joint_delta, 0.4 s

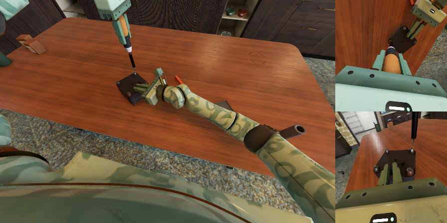R joints 62 5 -76 87 -132 24 -12, 483 230 94, 22 94 -27, 97 -22 1, 10. L joints 116 44 -87 84 145 -129 -3, 571 275 260, 0 0 -100, -100 0 0, 34. Torso joints 225. Base. Head 14 60. Camera 180 16 481, 48 12 -87, 24 -97 0

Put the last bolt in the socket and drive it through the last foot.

R501500495494499508500500 L492509504492492499483466
